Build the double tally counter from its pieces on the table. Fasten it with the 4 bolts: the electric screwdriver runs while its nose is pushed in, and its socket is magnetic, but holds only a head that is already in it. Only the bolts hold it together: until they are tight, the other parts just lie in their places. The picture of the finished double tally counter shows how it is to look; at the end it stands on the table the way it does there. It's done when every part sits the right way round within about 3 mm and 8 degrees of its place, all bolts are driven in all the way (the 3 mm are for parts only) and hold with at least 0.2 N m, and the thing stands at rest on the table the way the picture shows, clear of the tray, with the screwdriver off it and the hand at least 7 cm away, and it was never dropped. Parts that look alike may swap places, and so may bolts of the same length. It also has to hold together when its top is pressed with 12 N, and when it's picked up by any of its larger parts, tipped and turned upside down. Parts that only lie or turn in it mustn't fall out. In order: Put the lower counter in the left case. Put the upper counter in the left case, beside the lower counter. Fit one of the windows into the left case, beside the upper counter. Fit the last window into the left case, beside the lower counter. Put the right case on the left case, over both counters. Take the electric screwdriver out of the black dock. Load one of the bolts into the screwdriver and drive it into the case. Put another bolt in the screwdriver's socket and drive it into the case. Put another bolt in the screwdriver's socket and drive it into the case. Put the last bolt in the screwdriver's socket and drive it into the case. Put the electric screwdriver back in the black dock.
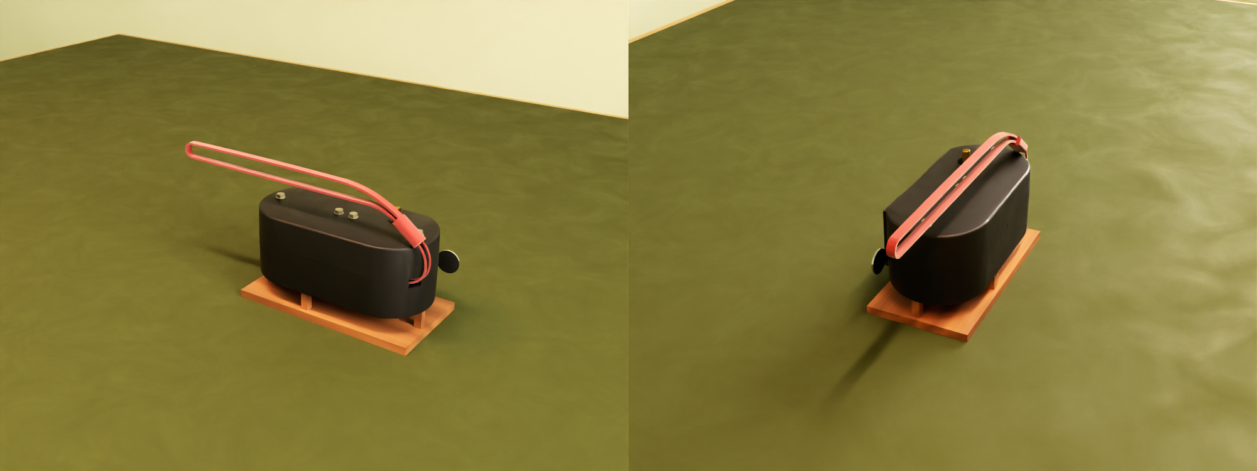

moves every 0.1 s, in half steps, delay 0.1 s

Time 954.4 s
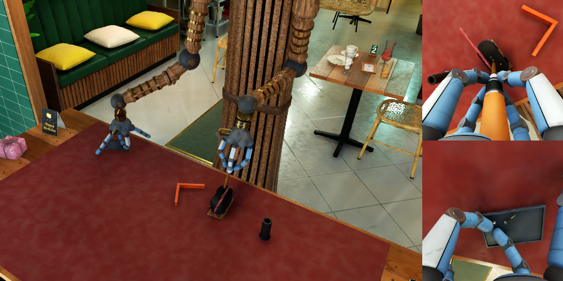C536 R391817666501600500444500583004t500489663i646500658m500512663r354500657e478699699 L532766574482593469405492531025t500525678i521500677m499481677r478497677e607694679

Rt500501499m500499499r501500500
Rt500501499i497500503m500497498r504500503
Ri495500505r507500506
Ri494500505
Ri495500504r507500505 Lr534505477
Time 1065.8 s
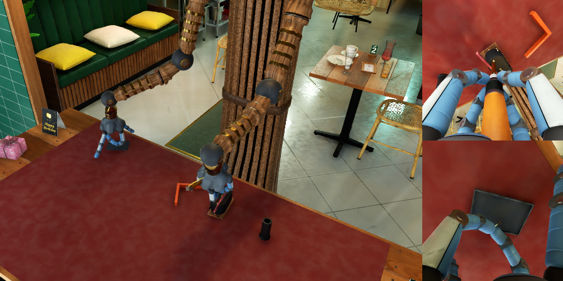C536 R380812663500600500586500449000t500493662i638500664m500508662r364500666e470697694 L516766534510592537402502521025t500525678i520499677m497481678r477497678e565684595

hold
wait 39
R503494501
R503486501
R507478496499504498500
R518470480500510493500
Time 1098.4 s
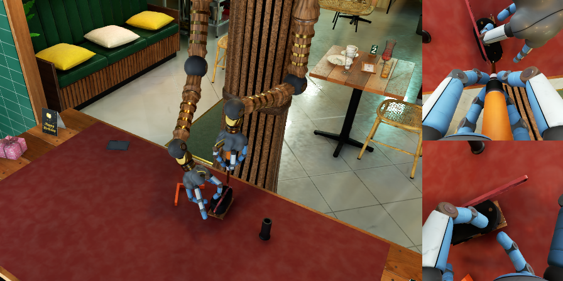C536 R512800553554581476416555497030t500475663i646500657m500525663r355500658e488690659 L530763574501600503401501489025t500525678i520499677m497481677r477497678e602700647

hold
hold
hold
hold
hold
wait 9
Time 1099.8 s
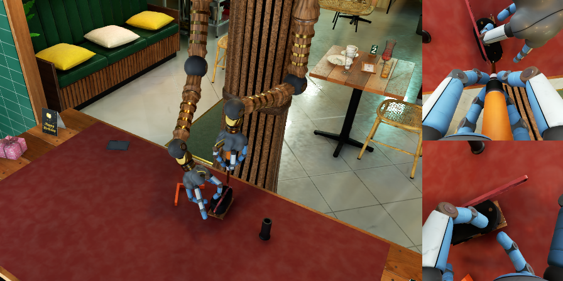C536 R512800553554581476416555497030t500475663i646500657m500525663r355500658e488690659 L530763574501600503401501489025t500525678i520499677m497481677r477497678e602700647

hold
hold
hold
hold
hold
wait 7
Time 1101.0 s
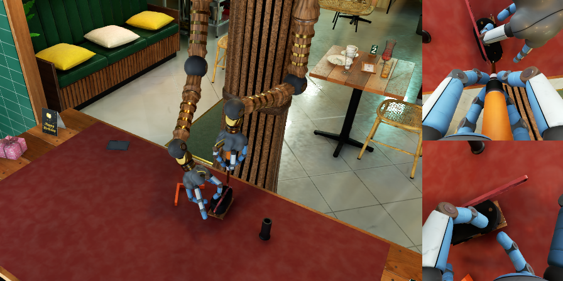C536 R512800553554581476416555497030t500475663i646500657m500525663r355500658e488690659 L530763574501600503401501489025t500525678i520499677m497481677r477497678e602700647

hold
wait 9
L498498501
L497500499
hold
L499502503
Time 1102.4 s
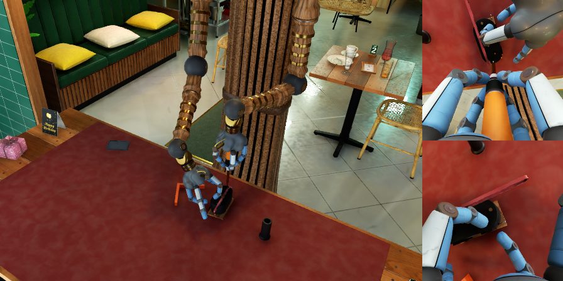C536 R512800553554581476416555497030t500475663i646500657m500525663r355500658e488690659 L530764574501600503401501489025t500525678i520499677m497481677r477497678e602700647

L501504502
L501502502
L501500502
hold
L502500503
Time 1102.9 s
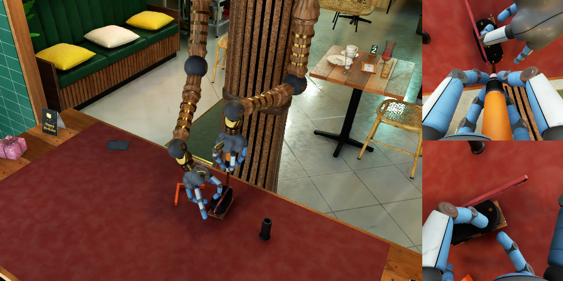C536 R512800553554581476416555497030t500475663i646500657m500525663r355500658e488690659 L530765574501600503401501489025t500525678i520499677m497481677r477497678e602700647

hold
L499500503
L499500503
L499502503
L499502503
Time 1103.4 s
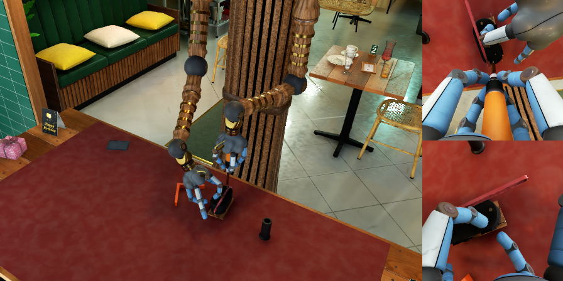C536 R512800553554581476416555497030t500475663i646500657m500525663r355500658e488690659 L530766574501600503401501489025t500525678i520499677m497481677r477497678e602700647

L499504503
L499506503
L499508503
L501508502
hold
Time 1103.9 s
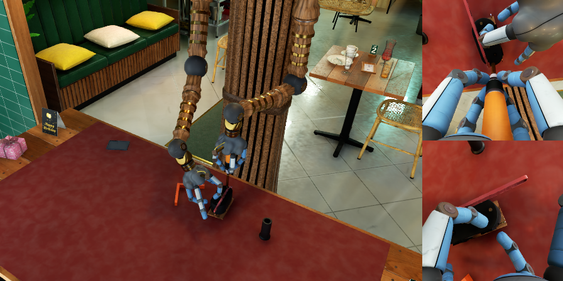C536 R512800553554581476416555497030t500475663i646500657m500525663r355500658e488690659 L530768574501600503401501489025t500525678i520499677m497481677r477497678e602700647

hold
hold
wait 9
R501502502
R501504502
R499504503
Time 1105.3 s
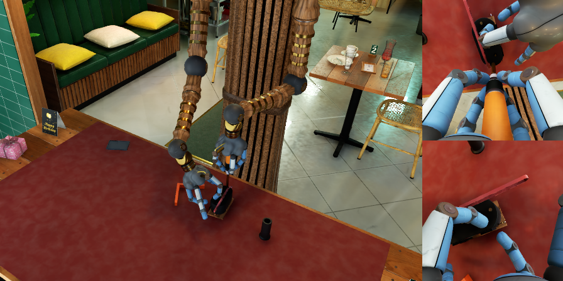C536 R512801553554581476416555497030t500475663i646500657m500525663r355500658e488690659 L530769574501600503401501489025t500525678i520499677m497481677r477497678e602700647

R499504503 Lt500473483m501532479
R499504503
hold
R499502503
R500504504
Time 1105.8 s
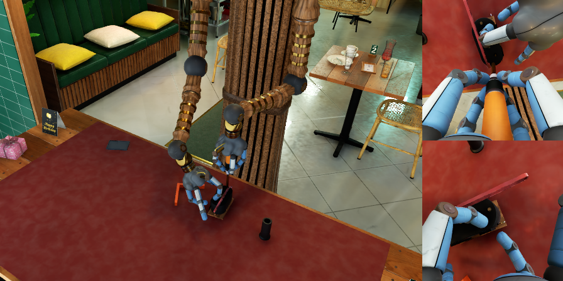C536 R512802553554581476417555497031t500475662i646500657m500525663r355500658e488690658 L530769574501600503401501489025t500525678i520499677m497481678r477497678e602700647

R500504504
R500506504t500501501
hold
hold
Rt500502501
hold
hold
Rt500502501
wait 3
Rt500502501 L499500503
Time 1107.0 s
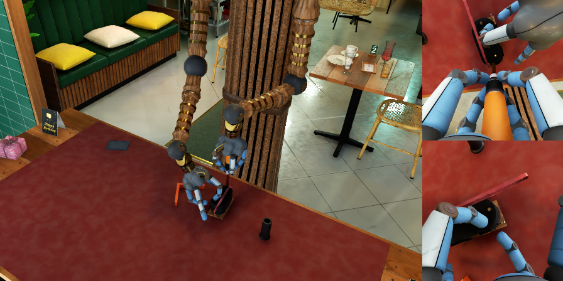C536 R511802553554580476417555497030t500475663i646500657m500525663r355500658e488689657 L530769574501600503401501489025t500525678i520499677m497481678r477497678e602700647

L499504503
L501508502
R500506504t500502501 L501512502
L501512502
L501512502
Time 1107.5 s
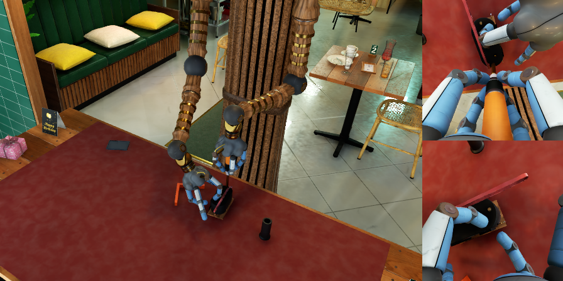C536 R511802553554580476417555497030t500475663i646500657m500525663r355500658e488689657 L530770574501600503401501489025t500525678i520499677m497481677r477497677e602700647

L501514502
L501516502
L502516503t500474485i468501478m503534476r535503477
L502518503
Rt500502500
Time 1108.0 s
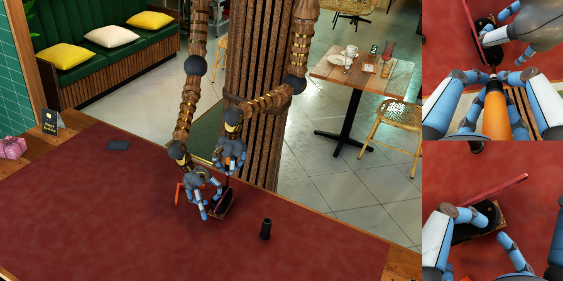C536 R511802553554580476417555497030t500475663i646500657m500525663r355500658e487689657 L529771574501600503401501489024t500525678i520499677m497481677r477497677e601700646

hold
hold
hold
L502518503
hold
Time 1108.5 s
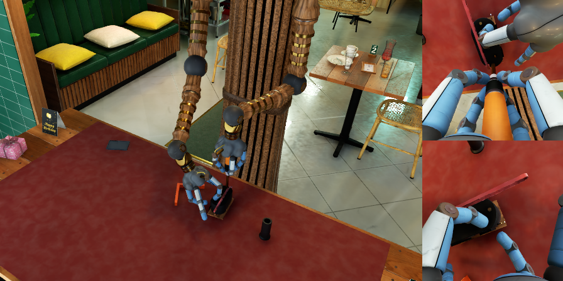C536 R511802553554580476417555497030t500475663i646500657m500525663r355500658e487689657 L529771574501600503401501489024t500525678i520499677m497481677r477497677e601700646

hold
L504518502
hold
L502518503
hold
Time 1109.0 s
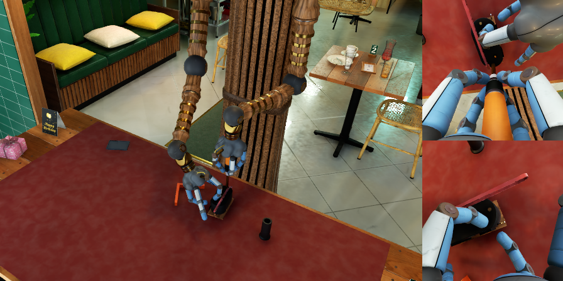C536 R511802553554580476417555497030t500475663i646500657m500525663r355500658e487689657 L529771574501600503401501489024t500525678i520499677m497481677r477497677e601700646

L502518503
Rt500502499
hold
L502518503
hold
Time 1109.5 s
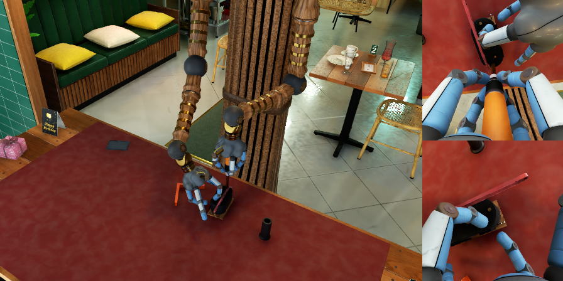C536 R512802553554580476417555497030t500475663i646500657m500525663r355500658e487689657 L529771574501600503401501489024t500525678i520499677m497481677r477497677e601700646

Rt500502500
L502518503
hold
hold
L502518503
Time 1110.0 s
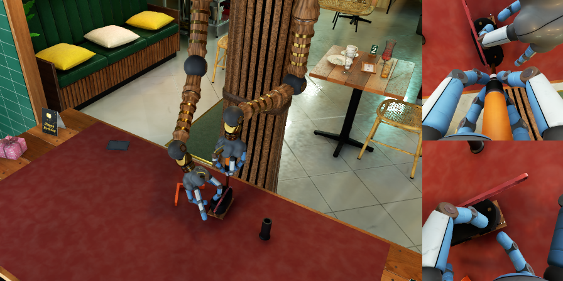C536 R512802553554580476417555497030t500475663i646500657m500525663r355500658e488689657 L529771574501600503401501489024t500525678i520499677m497481677r477497677e601700646

hold
hold
R500508504 L502520503
hold
L504518502
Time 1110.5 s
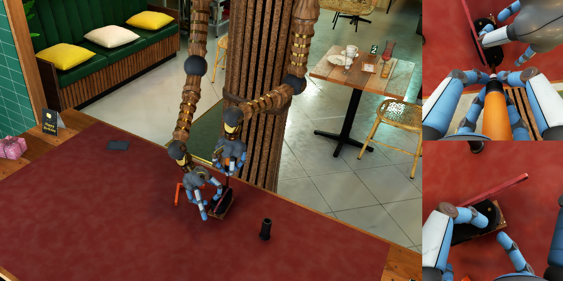C536 R512802553554580476417555497030t500475663i646500657m500525663r355500658e487689657 L529771574501600503401501489024t500525678i520499676m497481677r477497677e601700646

hold
L502518503
hold
R500506504
L502520503
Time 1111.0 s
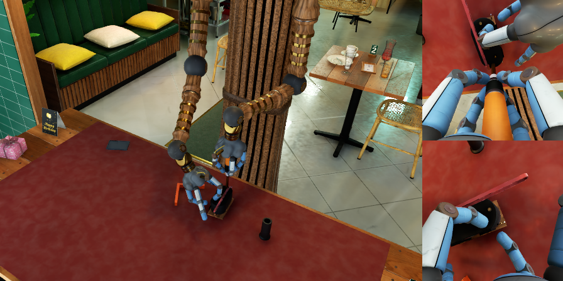C536 R512802553554580476417555497030t500475663i646500657m500525663r355500658e487689657 L529772574501600503401501489024t500525678i520499676m497481677r477497677e601700646

hold
hold
L502518503
hold
hold
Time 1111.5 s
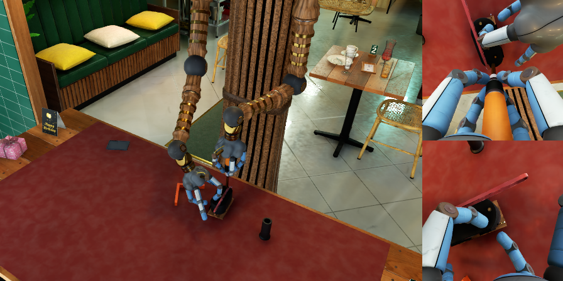C536 R512802553554580476417555497030t500475663i646500657m500525663r355500658e488689657 L529772574501600503401501489024t500525678i520499676m497481677r477497677e601700646

Rt500502501
hold
R500508504 L502518503
hold
hold
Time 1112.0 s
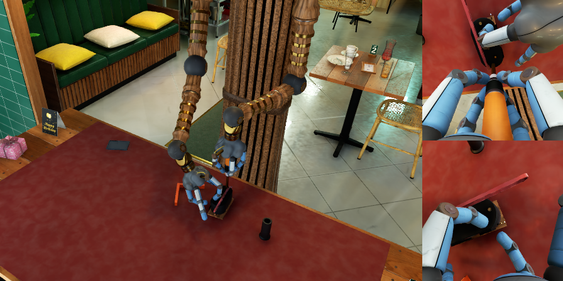C536 R512802553554580476417555497030t500475663i646500657m500525663r355500658e487689657 L529772574501600503401501489024t500525678i520499676m497481677r477497677e601700646

R500506504 L504518502
hold
L502518503
hold
Rt500501500 L502518503
